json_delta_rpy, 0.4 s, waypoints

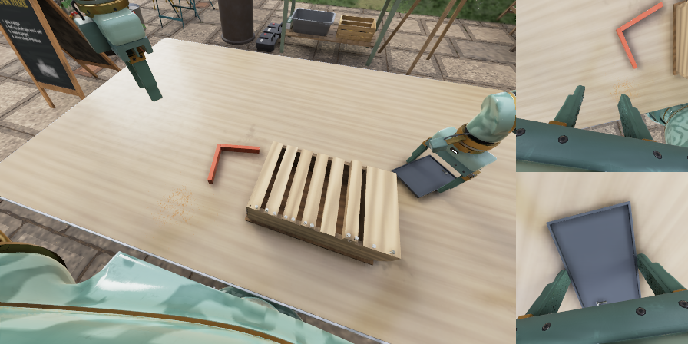R 612 -342 20, 0 -1 -100, 76 64 -1, 96. L 452 330 246, -1 0 -100, -50 -86 1, 49. Base. Head 18 57. Camera 196 21 461, 52 17 -84, 31 -95 0

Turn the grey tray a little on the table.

{"right": {"position": {"x": -0.1, "y": 0.2, "z": -1.0}, "rotation": {"roll": 0.1, "pitch": -0.2, "yaw": 9.2}, "grip": 0.78}, "left": {"position": {"x": -0.1, "y": -0.1, "z": -0.4}}, "base": {"forward": 0.0, "left": 0.6, "turn_left": 0.0}}
